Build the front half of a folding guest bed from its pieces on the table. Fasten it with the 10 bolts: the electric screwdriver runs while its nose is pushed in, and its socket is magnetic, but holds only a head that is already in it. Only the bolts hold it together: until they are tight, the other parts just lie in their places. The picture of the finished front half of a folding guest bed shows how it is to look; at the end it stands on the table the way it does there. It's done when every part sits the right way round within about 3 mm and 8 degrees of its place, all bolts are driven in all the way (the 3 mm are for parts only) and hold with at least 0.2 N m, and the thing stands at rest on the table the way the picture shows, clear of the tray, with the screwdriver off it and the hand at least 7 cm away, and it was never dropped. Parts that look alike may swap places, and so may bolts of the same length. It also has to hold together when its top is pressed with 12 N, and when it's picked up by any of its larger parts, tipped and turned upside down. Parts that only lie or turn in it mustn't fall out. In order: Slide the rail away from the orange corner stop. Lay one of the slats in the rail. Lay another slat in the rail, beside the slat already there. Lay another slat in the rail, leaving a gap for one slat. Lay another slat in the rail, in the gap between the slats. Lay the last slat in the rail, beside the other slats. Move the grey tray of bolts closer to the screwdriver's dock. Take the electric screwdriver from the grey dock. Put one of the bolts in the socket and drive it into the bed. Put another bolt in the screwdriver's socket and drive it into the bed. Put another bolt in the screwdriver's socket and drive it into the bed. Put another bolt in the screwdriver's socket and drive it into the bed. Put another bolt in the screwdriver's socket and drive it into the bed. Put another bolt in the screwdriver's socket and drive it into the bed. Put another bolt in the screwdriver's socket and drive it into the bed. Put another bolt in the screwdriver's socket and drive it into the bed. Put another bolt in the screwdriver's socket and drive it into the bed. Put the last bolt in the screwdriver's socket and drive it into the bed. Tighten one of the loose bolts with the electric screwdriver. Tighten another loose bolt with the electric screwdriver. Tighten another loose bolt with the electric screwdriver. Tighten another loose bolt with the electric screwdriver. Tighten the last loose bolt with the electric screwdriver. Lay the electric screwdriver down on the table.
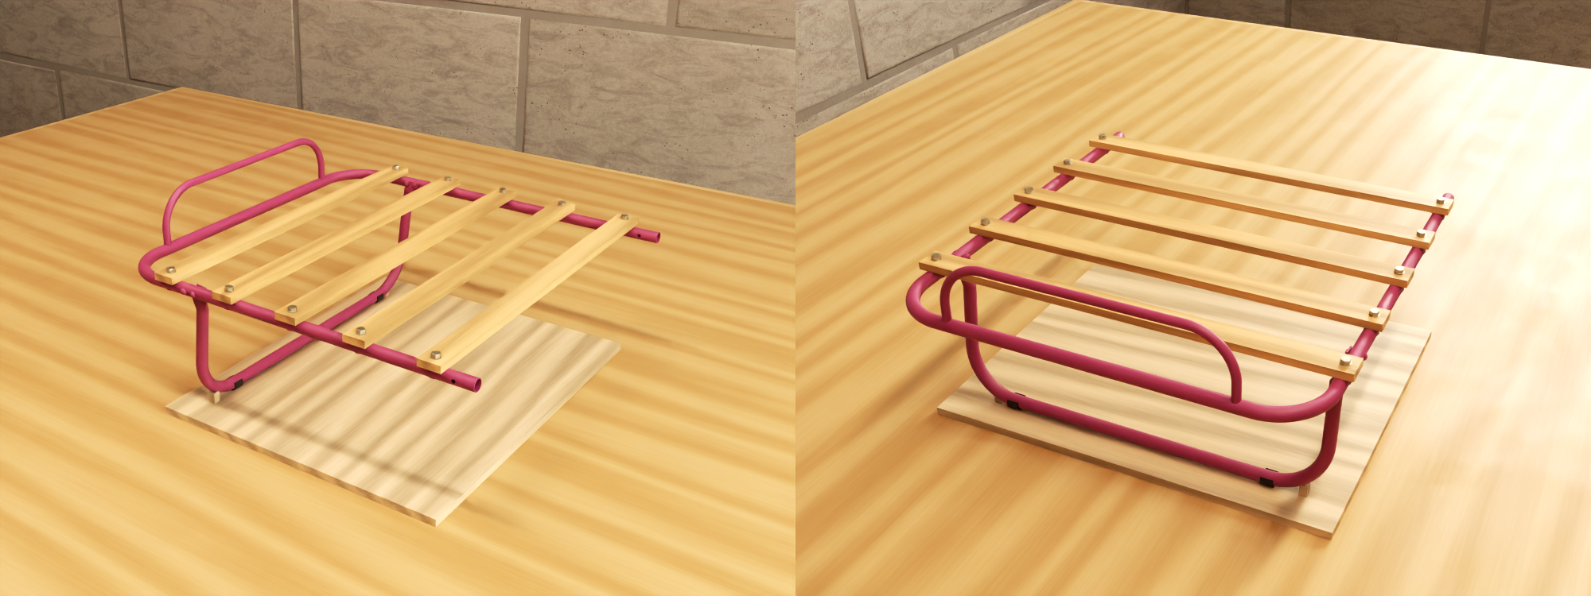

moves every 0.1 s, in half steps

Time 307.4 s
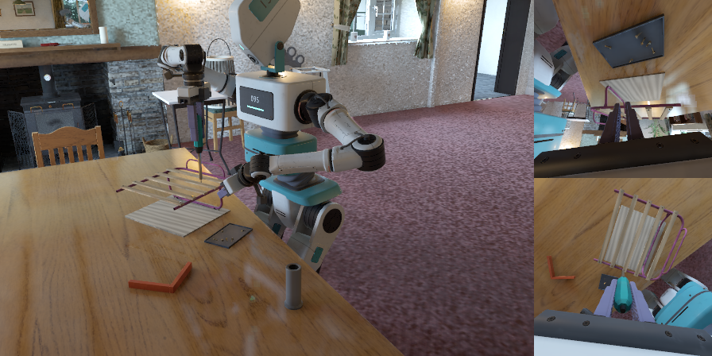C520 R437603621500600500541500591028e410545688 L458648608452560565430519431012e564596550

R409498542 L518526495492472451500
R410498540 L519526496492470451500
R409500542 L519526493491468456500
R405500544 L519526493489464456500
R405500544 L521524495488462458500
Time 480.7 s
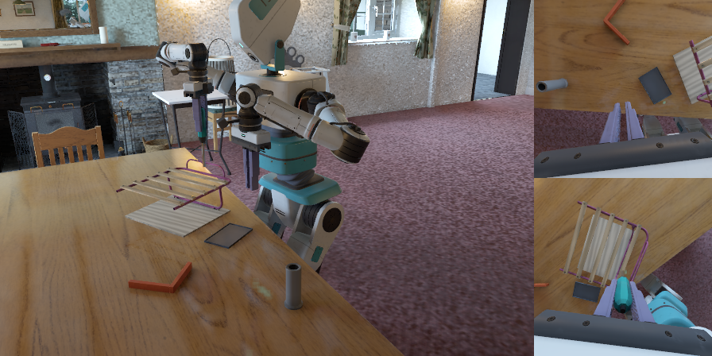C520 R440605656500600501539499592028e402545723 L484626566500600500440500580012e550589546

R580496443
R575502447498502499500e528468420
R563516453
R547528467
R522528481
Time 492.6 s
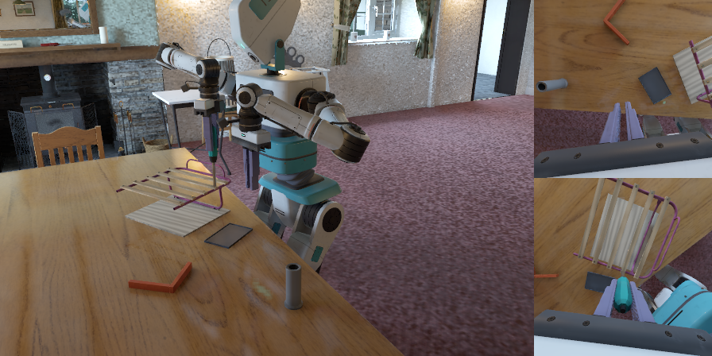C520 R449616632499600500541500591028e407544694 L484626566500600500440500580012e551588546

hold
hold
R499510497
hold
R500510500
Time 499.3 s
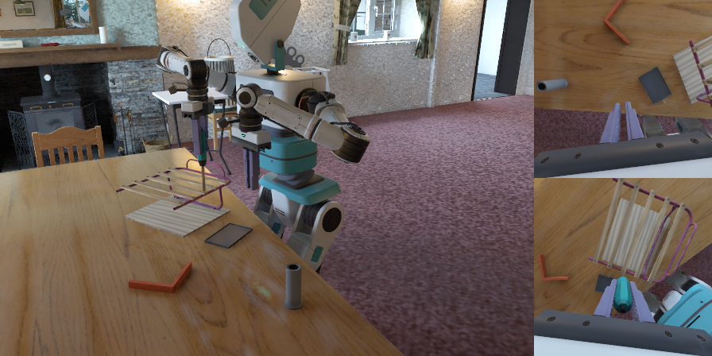C520 R441615620499600499540501592028e409546688 L484626566500600500440500580012e551589546

hold
R502508501
R498504499
R494502501
R499502504
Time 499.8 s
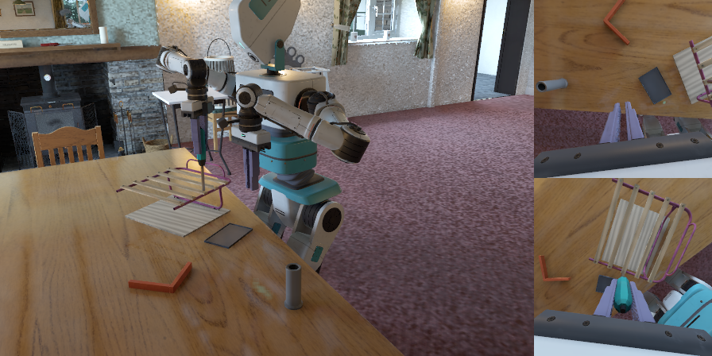C520 R441614620499600499541501591028e409546688 L484626566500600500440500580012e551589546

R502504501
hold
hold
hold
R500500500
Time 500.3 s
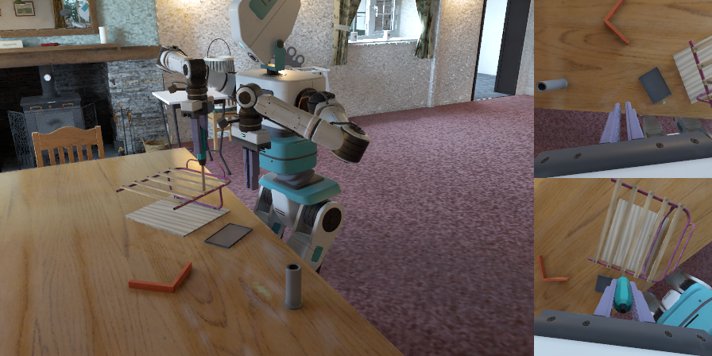C520 R441614620500600500541500591028e409546688 L484626566500600500440500580012e551589546

R500496500500498500500
R498496499500494500500
R498492499500492500500
R500486500500494500500
R502484501
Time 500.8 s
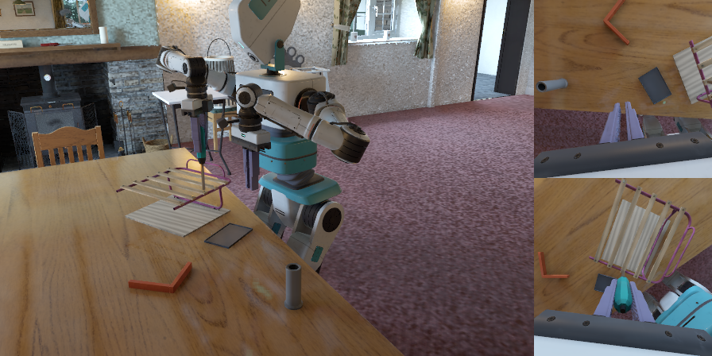C520 R441613620500600500537500593028e409546688 L484626566500600500440500580012e551589546

R502488501
R500492500
hold
hold
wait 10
R500500500e502494501
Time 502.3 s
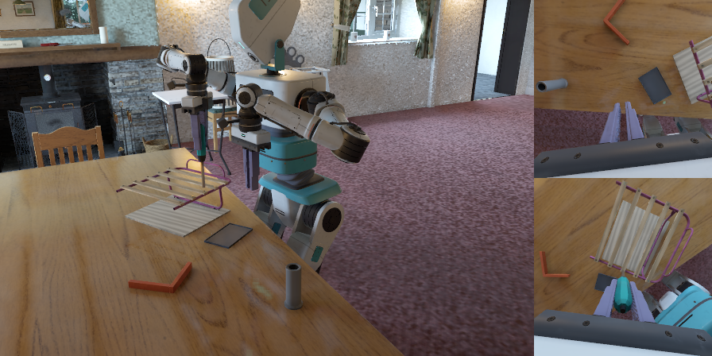C520 R441611620500600500536500593028e409545688 L484626566500600500440500580012e551589546

R500508500
R500514500
R501512498
R500508500
R500506500
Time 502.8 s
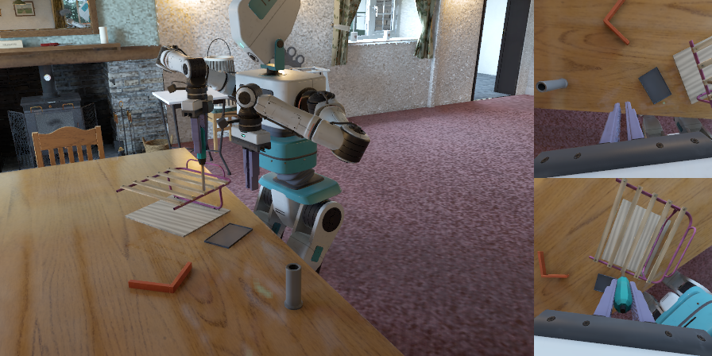C520 R441614620500600500536500593028e409546688 L484626566500600500440500580012e551588546

R500506500
R500510500
R498512499
hold
R501508498
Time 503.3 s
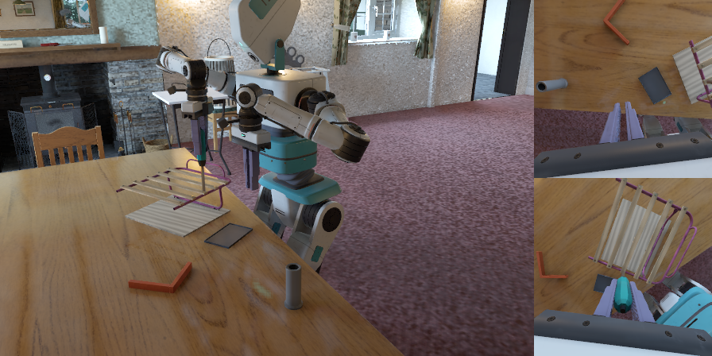C520 R441615620500600501536499593028e409547688 L484626566500600500440500580012e551588546

hold
R502506501
R502506501
R500508500
R500506500
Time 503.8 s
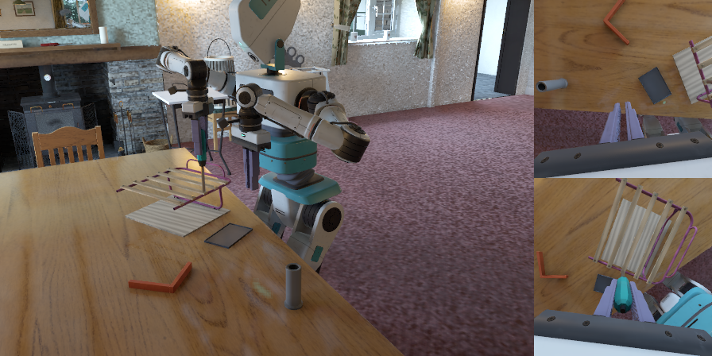C520 R441615620499600500536500593028e409547688 L484626566500600500440500580012e551588546

R499504502
R500500500
R500498500
R500498500
hold
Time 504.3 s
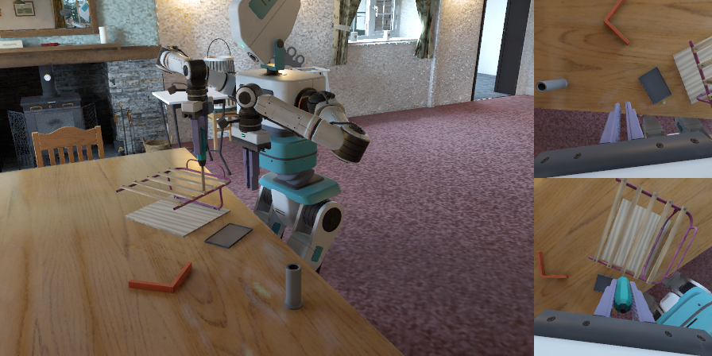C520 R441615620500600500536500593028e409546688 L484626566500600500440500580012e551588546

hold
hold
R500502500
R500510500
R500516500
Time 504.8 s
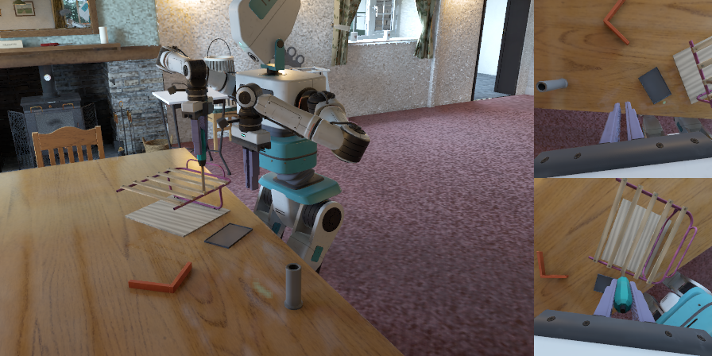C520 R441615620500600500536500593028e409547688 L484626566500600500440500580012e551588546

hold
R500510500
hold
hold
R500510500
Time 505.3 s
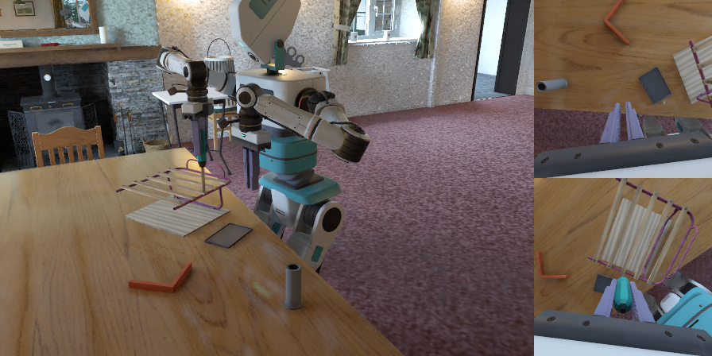C520 R441616620500600500536500593028e408547688 L484626566500600500440500580012e551588546

hold
R500510500
hold
R500512500
hold
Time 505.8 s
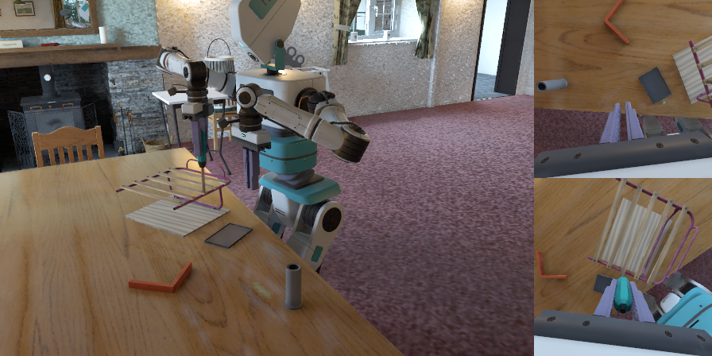C520 R441616620500600500536500593028e408547688 L484626566500600500440500580012e551588546

hold
hold
hold
hold
hold
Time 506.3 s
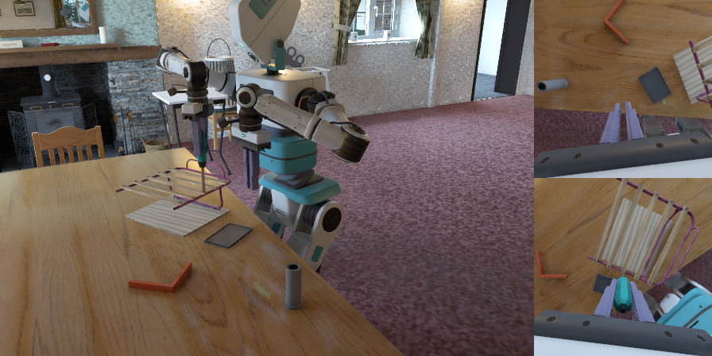C520 R441616620500600500536500593028e408547688 L484626566500600500440500580012e551588546

hold
hold
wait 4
R500502500
R501494498
R500494500500494500500
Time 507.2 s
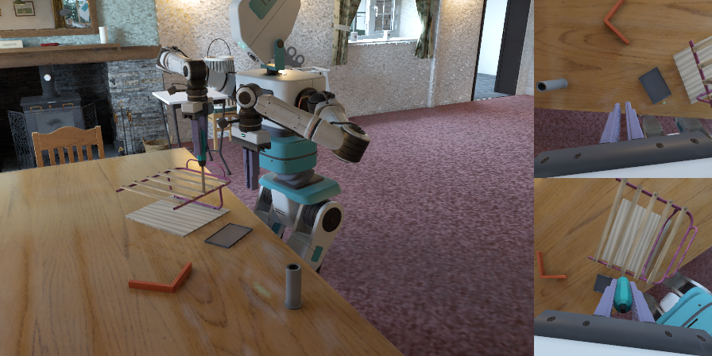C520 R441615620500600501536500593028e409547688 L484626566500600500440500580012e551588546

R500496500500490500500
R500490500
R500482500500498500500
R502478501
R500482500
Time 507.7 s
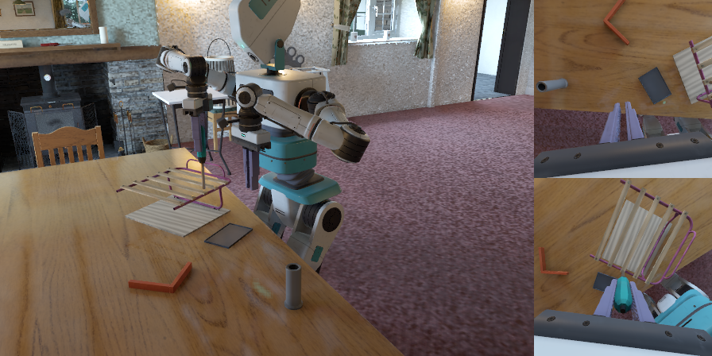C520 R441612620500600500532500595028e409546688 L484626566500600500440500580012e551588546

R496478495
R492470490500502500500
R481472475500506500500
R468480459500510500500
R467502456500512500500e514504476
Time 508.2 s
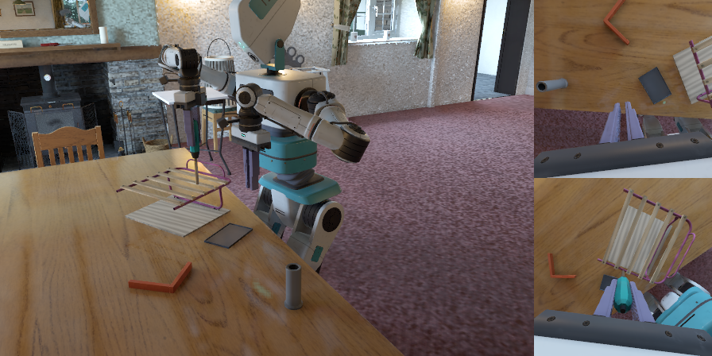C520 R436606613500600501537499593028e411545685 L484626566500600500440500580012e551588546

R474522463499510502500
R481526478
R491520489497502501500
R495512497
hold
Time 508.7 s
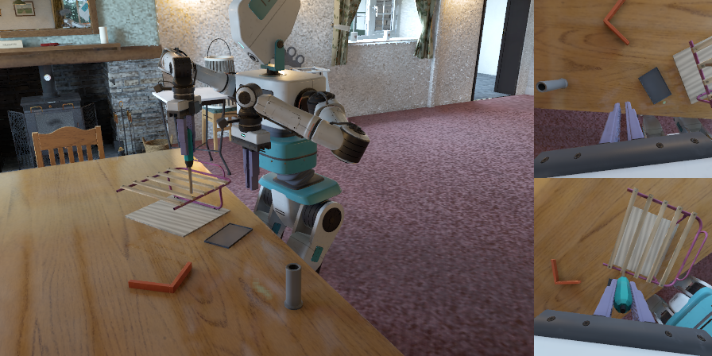C520 R432612609500600500541500591028e412548682 L484626566500600500440500580012e551589546

hold
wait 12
R503500499
R504506498
R506510499
R504508501
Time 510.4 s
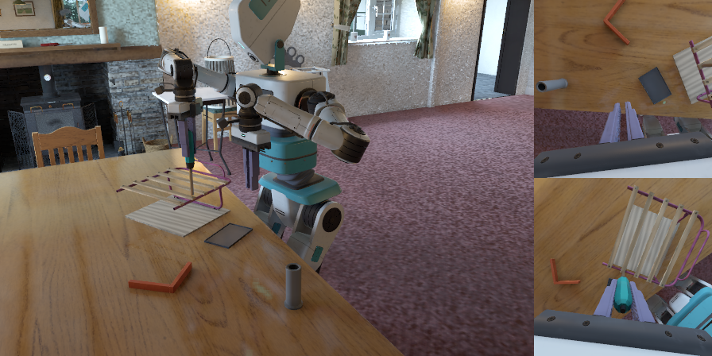C520 R433613609500600500540500591028e412548681 L484626566500600500440500580012e551589546

R502506501
R500506500
R500506500
R500510500
R498512499
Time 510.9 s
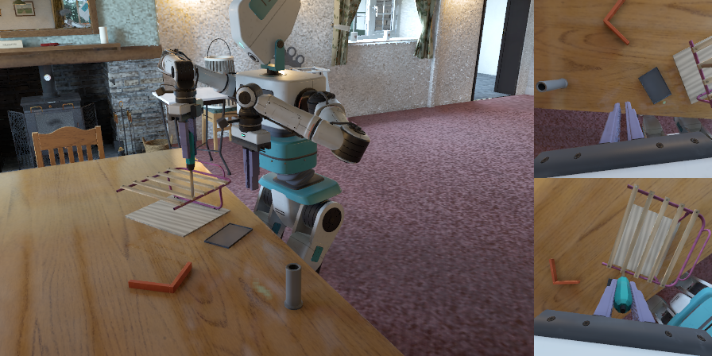C520 R433615609499600500541501591028e412549681 L484626566500600500440500580012e551589546

R498510499
R500510500501500498500
hold
hold
R502508501
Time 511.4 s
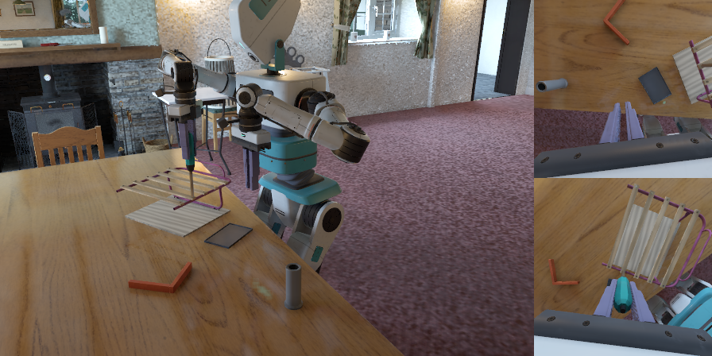C520 R433615609499600500541500591028e412549681 L484626566500600500440500580012e551589546

hold
hold
hold
R500502500
R500498500
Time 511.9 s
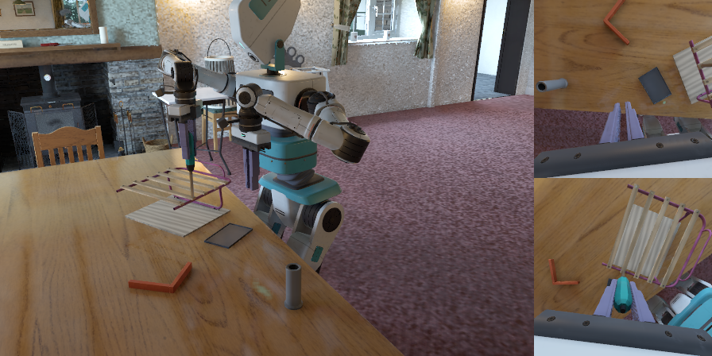C520 R433615609499600500541500591028e411549681 L484626566500600500440500580012e551589546

hold
hold
hold
hold
R502504501
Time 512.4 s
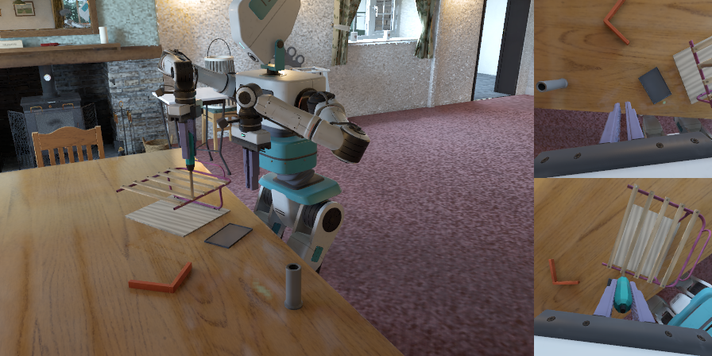C520 R433615609499600500541500591028e412549681 L484626566500600500440500580012e551589546

R502510501
R500516500
R500514500
hold
R502510501
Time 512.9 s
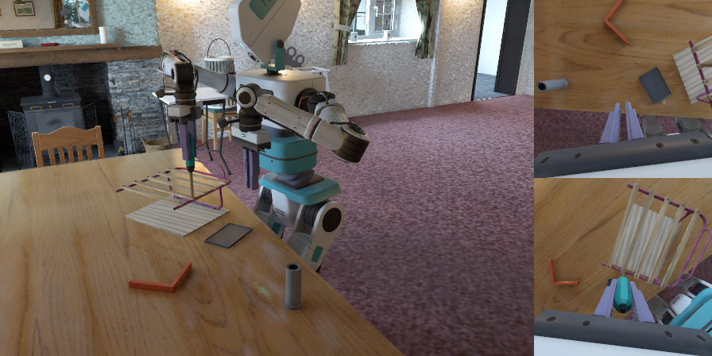C520 R433616609499600500541501591028e411549681 L484626566500600500440500580012e551589546

hold
hold
R500512500
hold
hold
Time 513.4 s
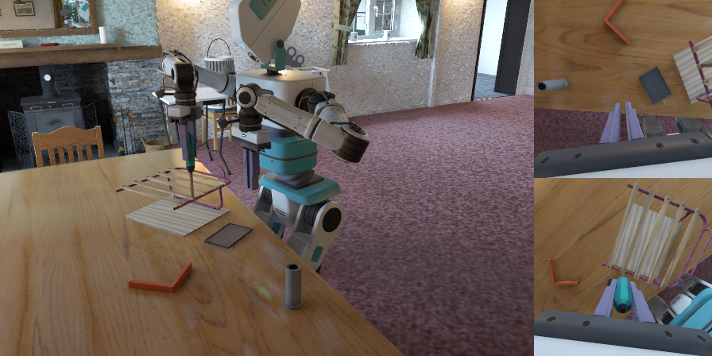C520 R433616609499600500541501591028e411550681 L484626566500600500440500580012e551589546

hold
hold
R500512500
hold
hold
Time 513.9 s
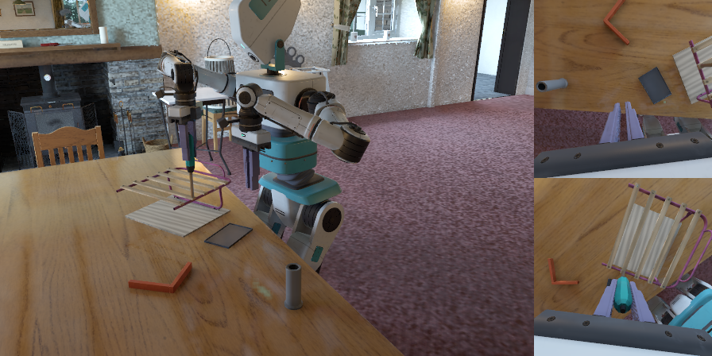C520 R433616609499600500540501592028e411550681 L484626566500600500440500580012e551589546

R501512498
hold
hold
hold
hold
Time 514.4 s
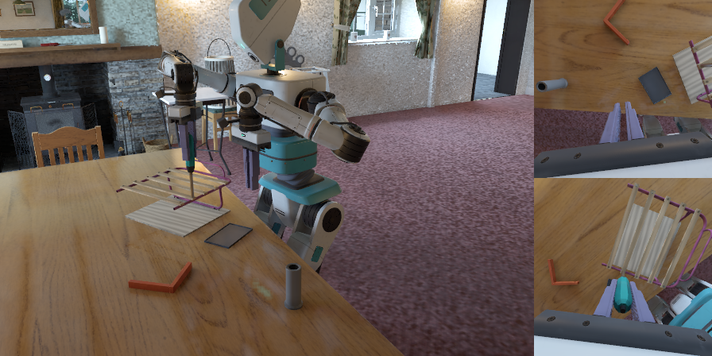C520 R433616609499600500541500591028e411550681 L484626566500600500440500580012e551589546

hold
R502504501
R502494501
R503492499501496498500
R503494499501490498500
R500488500
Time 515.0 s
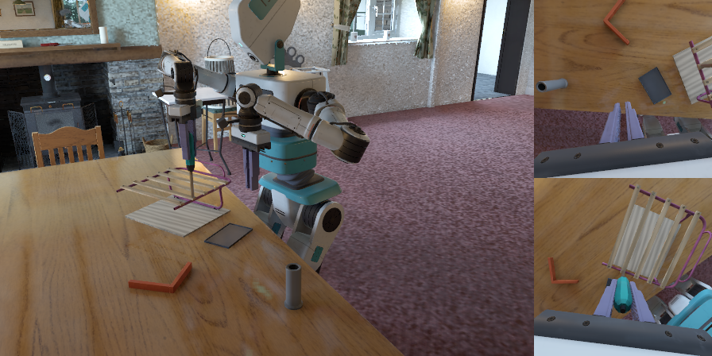C520 R433615609499600500537500593028e412549681 L484626566500600500440500580012e551589546

R500482500
R500480500
R500484500
R497478498
R491468489
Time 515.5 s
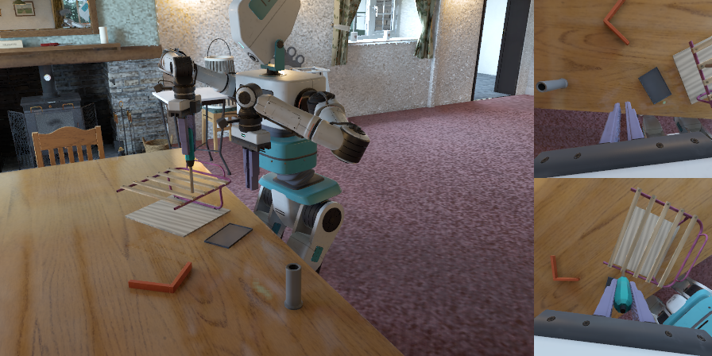C520 R433610609500600500536500593028e412548681 L484626566500600500440500580012e551589546

R477468473500504500500
R466478458500506500500
R464502456499504502500
R470522463499504502500
R480528477
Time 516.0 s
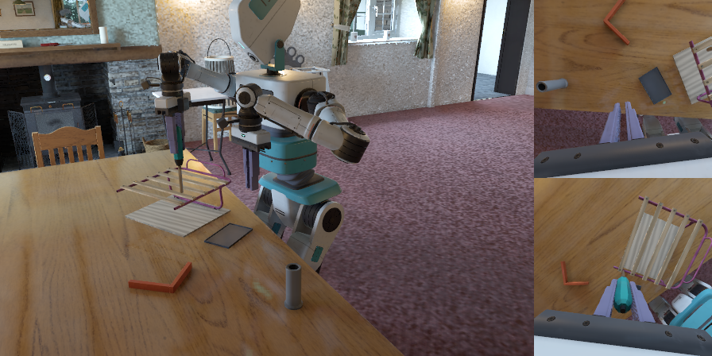C520 R425608599500600501540499592028e417550673 L484626566500600500440500580012e551589546

R491524489
R499512497
hold
R500498500
hold
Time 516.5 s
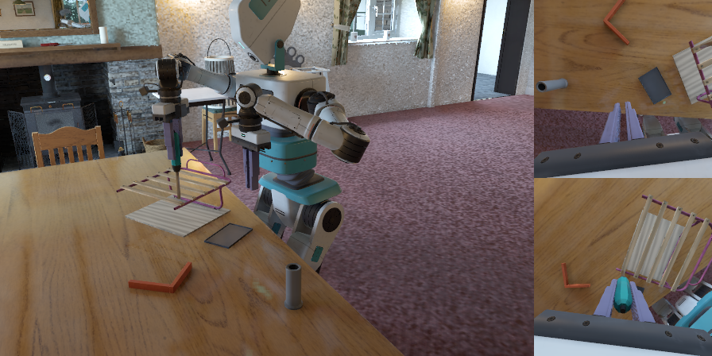C520 R424612598500600500540500592028e417552672 L484626566500600500440500580012e551589546

hold
hold
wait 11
R503502499
R507508497
R505510496
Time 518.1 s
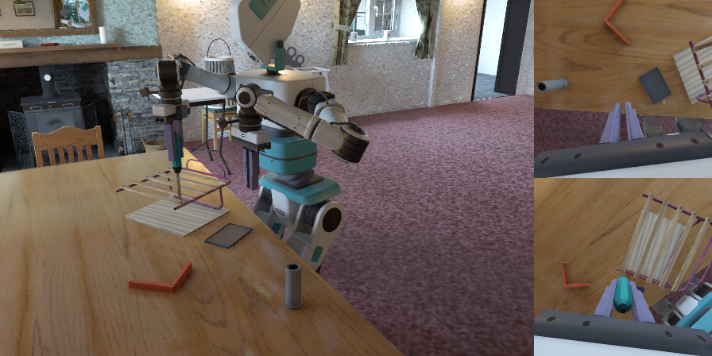C520 R425613597500600500540500592028e417552672 L484626566500600500440500580012e551589546

R503510499
R502508501
R502506501
R500510500
R500514500
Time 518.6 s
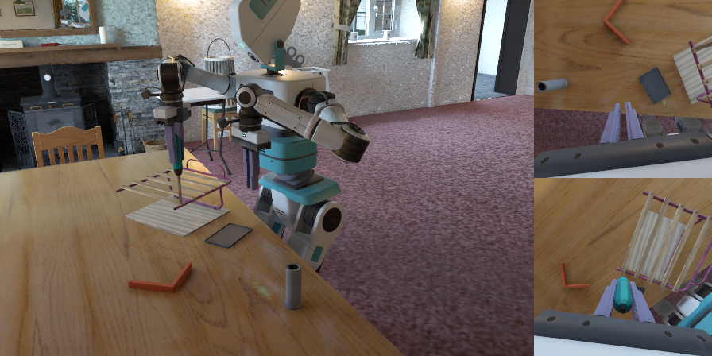C520 R425615597500600500540500591028e417553672 L484626566500600500440500580012e551589546

R500512500
R500512500
hold
hold
R501508498
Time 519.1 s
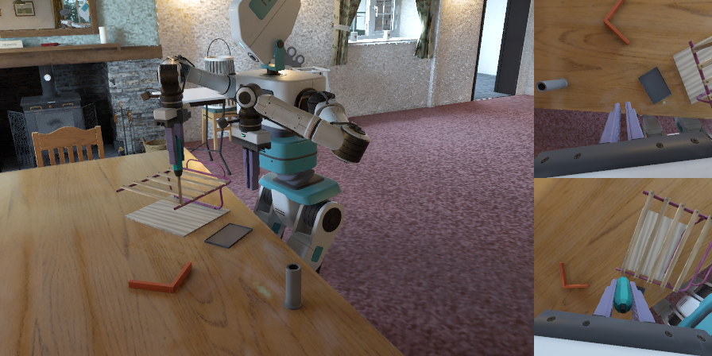C520 R425615597500600500540500591028e417553672 L484626566500600500440500580012e551589546

hold
hold
hold
R500504500
R500500500
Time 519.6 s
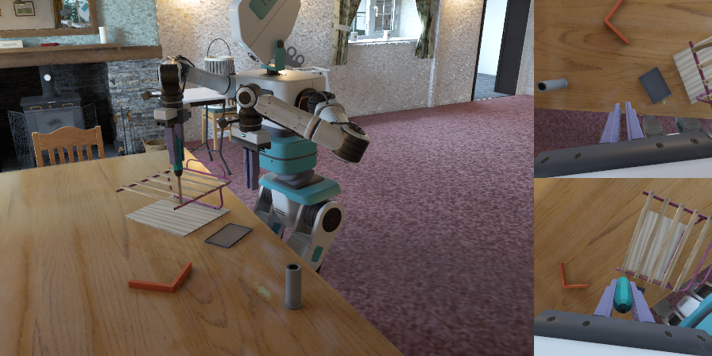C520 R425615597500600500540500591028e417553672 L484626566500600500440500580012e551589546

R500500500e501492503
hold
R501502498
hold
hold
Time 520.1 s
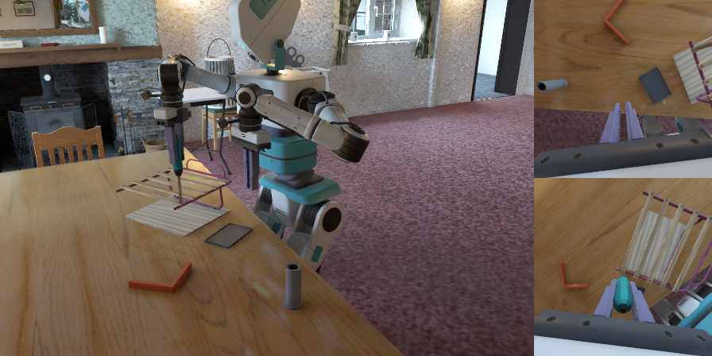C520 R425615597500600501540500591028e417552672 L484626566500600500440500580012e551588546

R500508500
R500516500
R500516500
R501512498
R501512498
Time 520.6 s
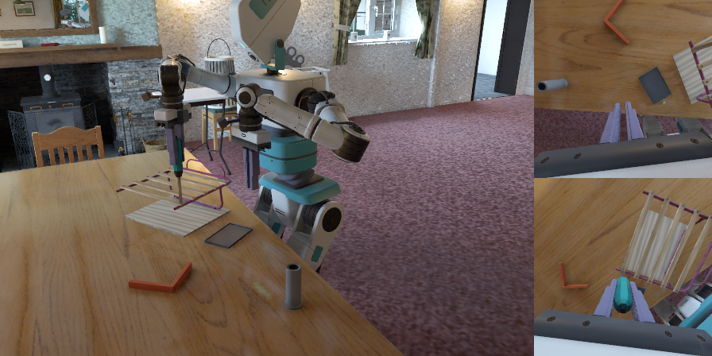C520 R425616597499600500540500591028e417553672 L484626566500600500440500580012e551588546

R500512500
hold
hold
hold
hold
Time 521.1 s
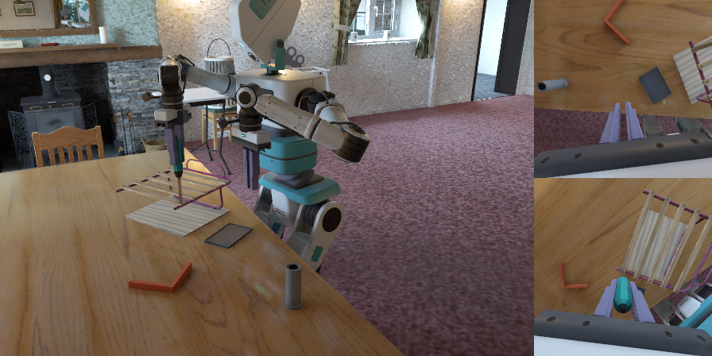C520 R425616597499600500540500591028e417553672 L484626566500600500440500580012e551588546

hold
R501512498
hold
hold
hold
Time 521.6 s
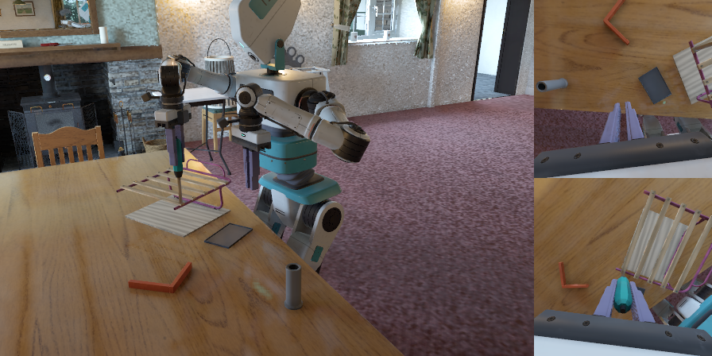C520 R425616597499600500540500592028e417553672 L484626566500600500440500580012e551588546

hold
hold
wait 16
R500512500
hold
hold
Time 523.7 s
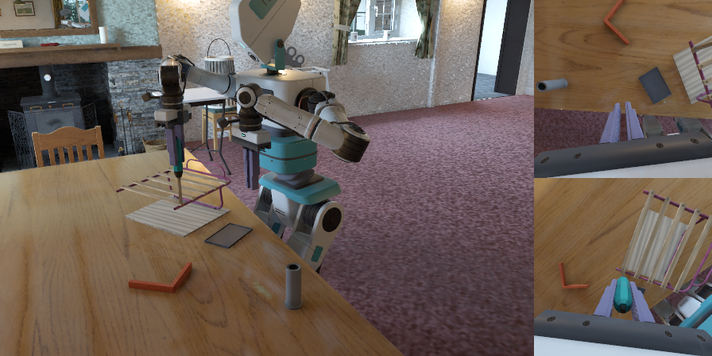C520 R425616597499600500540500591028e417553672 L484626566500600500440500580012e551588546

hold
hold
hold
hold
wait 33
R501508498 L498502503503498502506
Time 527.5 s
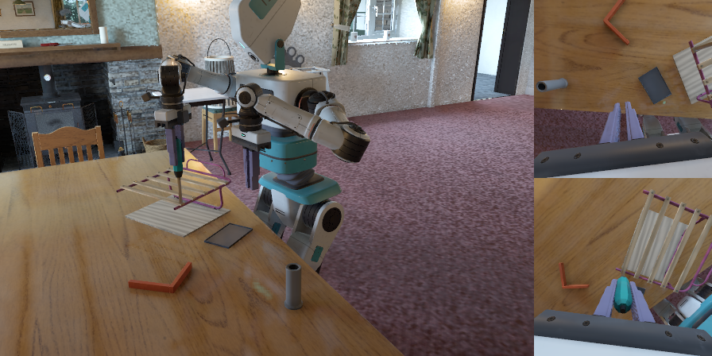C520 R425616597499600500540500591028e417553672 L484626566500600500440500580012e551588546

R501498498 L494506513509492501500e507492500
R501492498498498499500 L488508525518484502507
R501496498498492499500 L480510537525476505500
R501492498498492499500 L476512546533468505505
R501486498500496500500 L475512551538466501500
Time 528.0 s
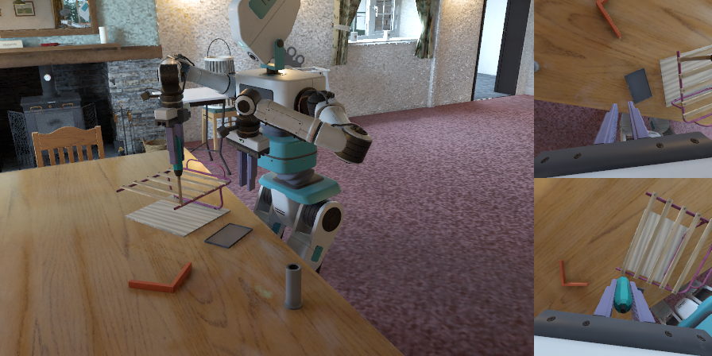C520 R425615597500600500537500593028e417552672 L480629576494597522425481563024e552589547

R501468498 L476512554542466499506
R500446500 L475510555542466499500e515510503
R511444512500492500500 L475508555541466496505
R540468537500476500500 L475508555542468492500
R563492557500464500500 L473510554543468490505
